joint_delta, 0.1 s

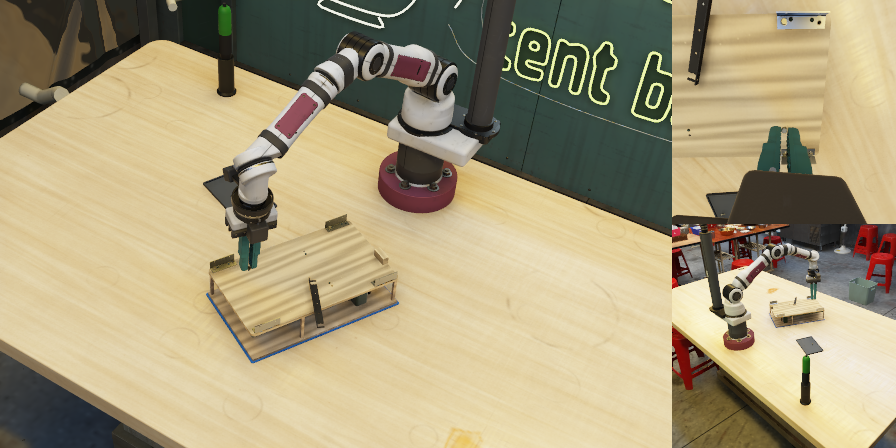R joints 7 52 61 -31 83 -84, 505 -91 126, -7 -11 -99, 83 -56 1, 6. Camera 1498 624 1301, -66 -36 -66, -52 85 5

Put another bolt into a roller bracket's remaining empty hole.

R514539430628480430494
